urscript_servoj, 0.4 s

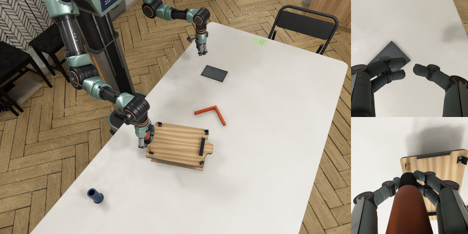R joints 20 26 79 24 -99 -109, 517 -421 196, 2 -1 -100, -24 97 -2, 18, tips 0 -22 145, 12 14 146, -12 13 146. L joints 1 3 100 3 -101 -40, 422 254 135, 0 0 -100, -76 66 0, 11, tips 0 14 130, 12 -14 131, -12 -14 131. Torso joints 870. Base. Camera 909 -742 1088, -32 45 -83, 85 52 -5
servoj([0.3555, 0.4555, 1.3814, 0.4222, -1.7327, -1.9021]) # right
rq_move(218) # right
set_thumb([0.000, -0.022, 0.145]) # right
set_index([0.012, 0.014, 0.146]) # right
set_middle([-0.012, 0.013, 0.146]) # right
servoj([0.0184, 0.0522, 1.7432, 0.0510, -1.7608, -0.7068]) # left
rq_move(233) # left
set_thumb([0.000, 0.014, 0.130]) # left
set_index([0.012, -0.014, 0.131]) # left
set_middle([-0.012, -0.014, 0.131]) # left
set_torso([0.870])
set_base([0.000, 0.000, 0.0000])

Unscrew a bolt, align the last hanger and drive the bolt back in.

servoj([0.3588, 0.4506, 1.3586, 0.4198, -1.7203, -1.9095]) # right
rq_move(248) # right
set_thumb([0.000, 0.009, 0.130]) # right
set_index([0.012, -0.010, 0.133]) # right
set_middle([-0.012, -0.013, 0.133]) # right
servoj([0.0204, 0.0504, 1.7425, 0.0486, -1.7625, -0.7073]) # left
set_middle([-0.012, -0.013, 0.131]) # left
set_base([0.000, 0.000, -0.0001])
